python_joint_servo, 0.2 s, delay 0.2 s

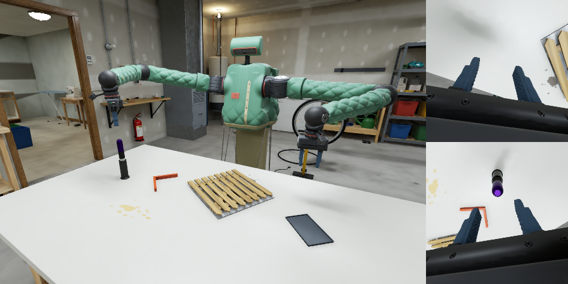R joints 108 50 -110 86 -78 85 -113, 874 -390 313, -1 1 -100, -56 -83 0, 56. L joints 77 81 -84 118 -96 84 49, 616 505 173, 0 0 -100, 21 -98 0, 56. Torso joints 676. Base. Camera 1536 539 539, -83 -46 -31, -48 88 0
right.servo_j([1.877, 0.878, -1.915, 1.500, -1.357, 1.477, -1.969])
right.gripper.move(0.056)
left.servo_j([1.337, 1.418, -1.474, 2.057, -1.667, 1.458, 0.851])
left.gripper.move(0.056)
torso.move(0.676)
base.move(0.000, 0.000, 0.000)

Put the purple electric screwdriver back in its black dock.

finish()
